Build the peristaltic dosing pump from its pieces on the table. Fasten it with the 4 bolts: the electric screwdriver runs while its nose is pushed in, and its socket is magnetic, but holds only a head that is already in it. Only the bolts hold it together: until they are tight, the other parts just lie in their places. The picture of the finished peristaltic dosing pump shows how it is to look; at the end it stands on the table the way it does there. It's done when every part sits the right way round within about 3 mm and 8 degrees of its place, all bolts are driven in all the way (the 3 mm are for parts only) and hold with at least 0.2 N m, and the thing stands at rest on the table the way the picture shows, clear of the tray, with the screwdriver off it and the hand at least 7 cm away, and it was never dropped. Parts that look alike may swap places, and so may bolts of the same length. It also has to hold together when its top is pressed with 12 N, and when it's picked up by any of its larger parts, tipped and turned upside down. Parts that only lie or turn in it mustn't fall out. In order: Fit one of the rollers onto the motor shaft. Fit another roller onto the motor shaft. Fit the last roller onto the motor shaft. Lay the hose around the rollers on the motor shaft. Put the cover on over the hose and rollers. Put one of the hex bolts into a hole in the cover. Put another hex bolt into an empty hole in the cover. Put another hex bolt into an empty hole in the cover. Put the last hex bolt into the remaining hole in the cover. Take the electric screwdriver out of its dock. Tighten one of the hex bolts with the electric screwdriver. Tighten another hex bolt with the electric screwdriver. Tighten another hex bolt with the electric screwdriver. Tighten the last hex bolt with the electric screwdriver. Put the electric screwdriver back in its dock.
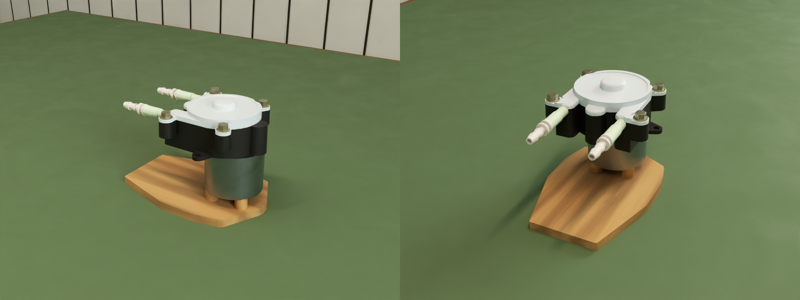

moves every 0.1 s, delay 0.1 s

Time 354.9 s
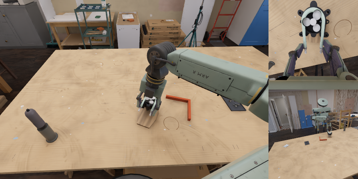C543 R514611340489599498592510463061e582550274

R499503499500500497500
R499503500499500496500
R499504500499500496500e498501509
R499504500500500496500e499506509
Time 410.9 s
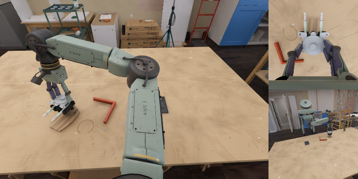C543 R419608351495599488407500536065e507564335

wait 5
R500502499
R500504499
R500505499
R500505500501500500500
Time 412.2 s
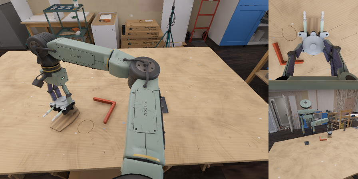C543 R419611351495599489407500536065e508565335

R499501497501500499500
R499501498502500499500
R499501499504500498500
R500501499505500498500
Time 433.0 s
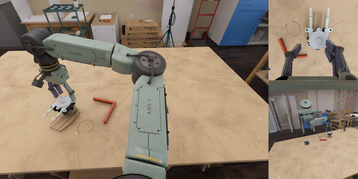C543 R425605351499600499407500536076e511560334

R550497506e545493488
R552500507e547490484
R552501506
R552504507
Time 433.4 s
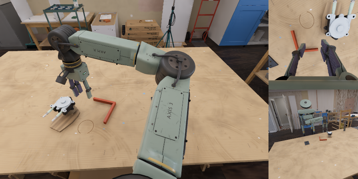C543 R446604354499600500407499536050e530557329

R552505508
R551505507
R551505506
R550506506
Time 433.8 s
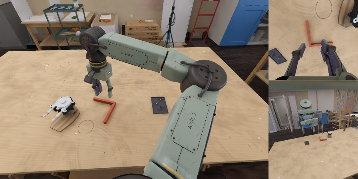C543 R469606357499600500407499536050e548560321

R551507506
R552507506
R551508505
R551511505
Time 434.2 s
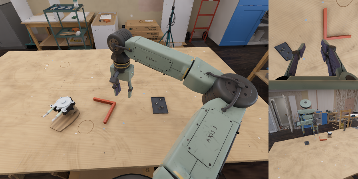C543 R491609360499600500407499536050e562563311

R551514505
R551516505
R548516505
R548515505
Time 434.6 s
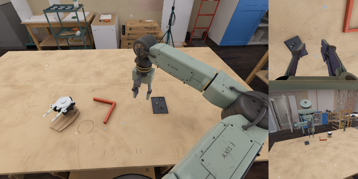C543 R512615363499600500407499536050e573568300

R547515505
R541514505
R533513504
R524510503
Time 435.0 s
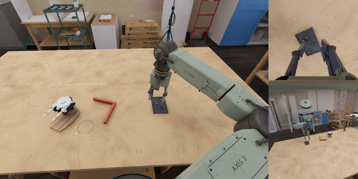C543 R531621365499600500407499536050e580572291

R515506502
R507502501
hold
hold
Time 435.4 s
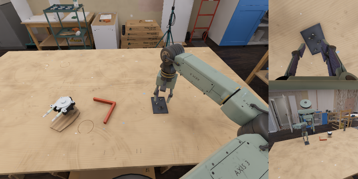C543 R537624366499600500407499536050e581574288

hold
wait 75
R500500500500501500466
R499502501500504500500
R497504502500509501500
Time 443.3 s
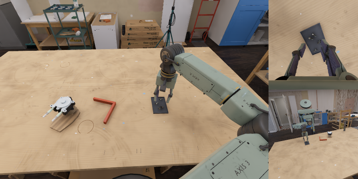C543 R537624366499600500408500539040e581574288

R495507503500517502500
R494509504500523502500
R493511505500526502500
R493512504500525502500
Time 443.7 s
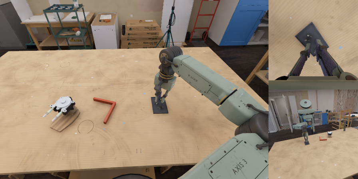C543 R534627368497600500424497565015e581576289

R494512503500519502500
R496510502500511502500
R499508501500506501500
R500507500
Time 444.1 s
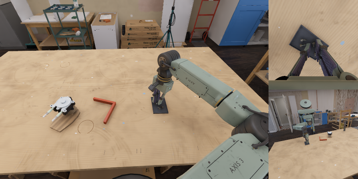C543 R532631369494600500438496578016e580578290

R500505500
R500503500
hold
R500500500500500500484
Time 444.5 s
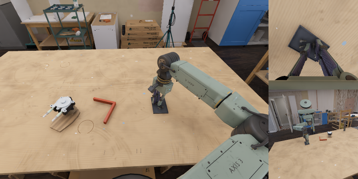C543 R532633369494600501439496579016e580579290

hold
hold
hold
hold
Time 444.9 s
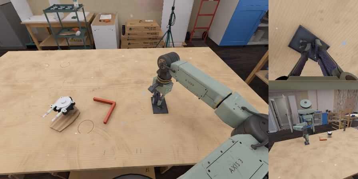C543 R532633369494600501439496579011e580579290

hold
hold
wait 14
R500499500
R500496499
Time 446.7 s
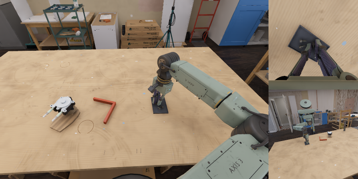C543 R532633369494600501439496579011e580579290

R497492499500499500500
R492489498500497500500e498498503
R483489496500495500500
R472491492499492500500
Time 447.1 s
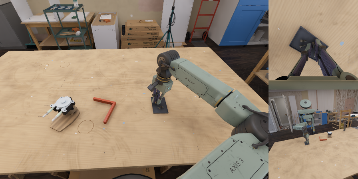C543 R531629368494600501437496578011e580577290

R462492490499489500500
R455497487499487500500
R453499487499486500500
R452500488499486500500
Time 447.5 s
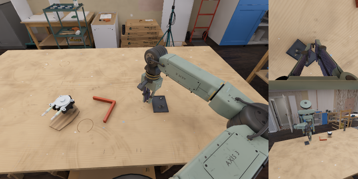C543 R516625364495600499426497568011e577574296

R450500488499485500500
R450500487499485500500
R452500487499486500500
R451500486499486500500
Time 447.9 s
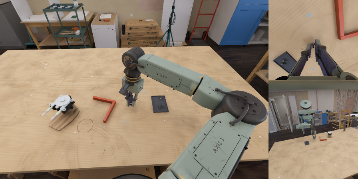C543 R495625358496600497413498550011e569573306

R454499486499487500500e475502525
R460499488499488500500
R468499490499490500500
R478500493500493500500
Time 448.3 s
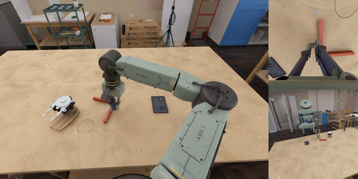C543 R474626351498600495405500530011e556574318

R487499496
R495499499500499501500
hold
hold
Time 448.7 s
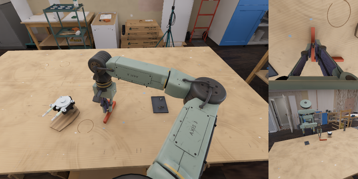C543 R469625350498600495403499526011e554574320

hold
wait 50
R500501500
R500502501500501499500
R500504501501502499500
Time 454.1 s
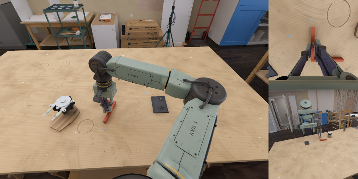C543 R469626350498600494403500526011e554574320

R500504500501502499500
R501504500
R500502501
R500502501
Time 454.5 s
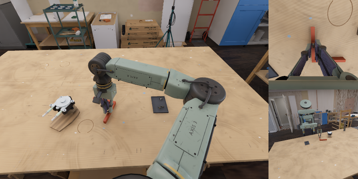C543 R469627350499600495404500528011e554574320

R499502501
R500502500
R500502500
R500500500
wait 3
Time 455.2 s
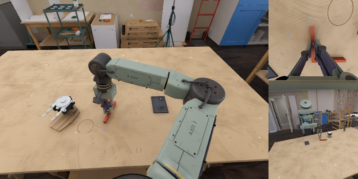C543 R469628350499600495404500528011e553574320

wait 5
R500500500500500500514
R500500500500500500510
hold
hold
hold
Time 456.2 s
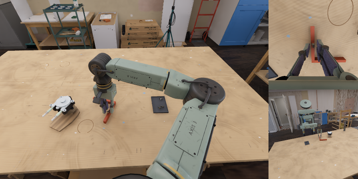C543 R469628350499600495404500528021e553574320

R500500499503500499500
R499499499506499498500
R499498498510499497500
R500498498515499496500
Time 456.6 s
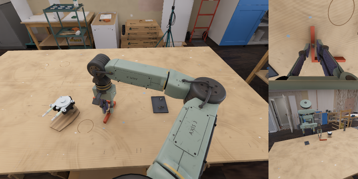C543 R469628350500600500404500527021e553573320

R500498497520499495500
R500498497523499494500
R499499497524499493500
R499500497524500493500
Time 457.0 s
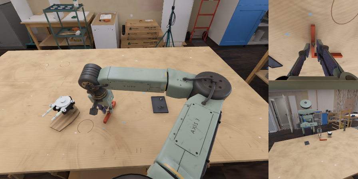C543 R469627349507596527403500526021e554567319

R499501496524500493500e483487509
R499501496524500493500
R499502497524500493500
R499502497524500493500e462487517
